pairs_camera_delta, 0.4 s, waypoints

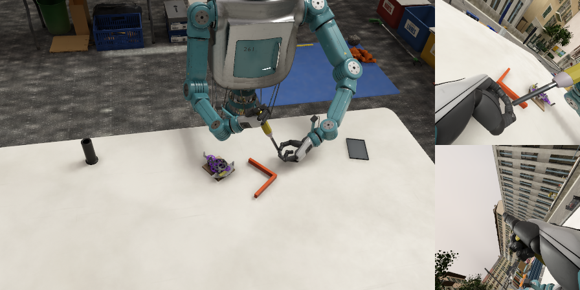R 193 -149 1319, 74 -68 2, 45 46 -76, 0, tips 67 94 80, 22 37 67, 5 33 57. L 236 27 1463, -95 1 32, 14 -88 45, 0, tips 18 -39 106, 19 -51 108, 7 -45 63. Base. Camera 1876, 4 -69 -72

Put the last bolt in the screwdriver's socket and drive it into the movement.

R: position x=+0 y=-1 z=+0 rotation rx=-0.2 ry=+0.0 rz=+0.0 thumb thumb_x=-3 thumb_y=+2 thumb_z=+0 index index_x=+0 index_y=+2 index_z=-7 middle middle_x=+0 middle_y=+5 middle_z=-2 | L: position x=+0 y=-3 z=-1 rotation rx=-2.7 ry=+0.6 rz=+1.7 thumb thumb_x=+3 thumb_y=-19 thumb_z=-14 index index_x=+4 index_y=+17 index_z=-15 middle middle_x=+0 middle_y=+0 middle_z=+0
